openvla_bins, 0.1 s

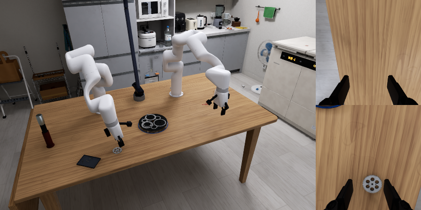R -236 216 1272, 15 77 62, 51 47 -72, 65. L 421 33 1436, 3 86 52, -37 -47 80, 77. Camera 902, -3 -86 -52

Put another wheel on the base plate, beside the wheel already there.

126 134 129 127 117 119 185 128 128 128 128 128 128 221
